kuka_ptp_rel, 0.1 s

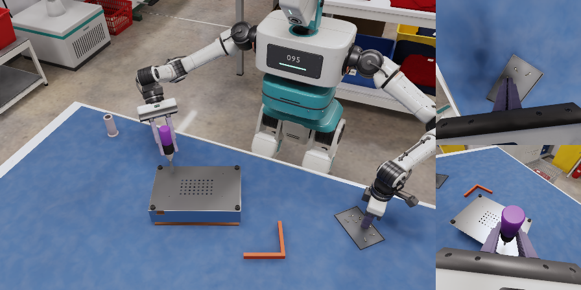R joints 49 49 -24 94 82 -80 -24, 590 -255 223, 47 53 -71, 76 -66 0, 36. L joints 36 66 -41 100 74 -90 -64, 425 399 18, 1 -5 -100, 100 2 0, 2. Torso joints 316. Base. Camera 1268 360 1111, -61 -38 -70, -49 87 -5

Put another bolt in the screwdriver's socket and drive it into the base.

R: PTP_REL {A1 0.02, A2 -0.07, A3 -0.05, A4 -0.17, A5 -0.04, A6 0.04, A7 -0.12}
R: GRIP(0.4)
L: PTP_REL {A1 0.90, A2 -0.01, A3 0.16, A4 1.87, A5 -0.35, A6 -0.94, A7 0.25}
L: GRIP(0.0)
